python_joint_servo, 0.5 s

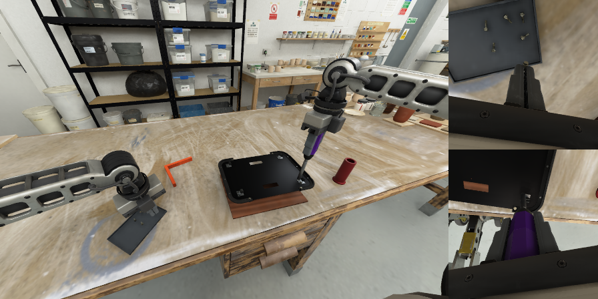R joints 127 77 -118 102 -80 96 9, 392 -409 217, 0 1 -100, 26 -97 -1, 29. L joints 81 30 -95 98 -105 75 91, 465 81 53, 14 -7 -99, 36 -93 12, 2. Torso joints 353. Base. Head -20 35. Camera 123 -30 483, 77 -28 -57, -34 -94 0
right.servo_j([2.224, 1.347, -2.065, 1.788, -1.401, 1.679, 0.155])
right.gripper.move(0.029)
left.servo_j([1.410, 0.523, -1.654, 1.707, -1.839, 1.313, 1.596])
left.gripper.move(0.002)
torso.move(0.353)
base.move(0.000, 0.000, 0.000)
head.move(-0.351, 0.612)

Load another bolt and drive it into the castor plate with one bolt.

right.servo_j([2.222, 1.347, -2.064, 1.786, -1.401, 1.679, 0.154])
right.gripper.move(0.000)
left.servo_j([1.412, 0.554, -1.662, 1.833, -1.940, 1.200, 1.362])
left.gripper.move(0.000)
head.move(-0.349, 0.612)
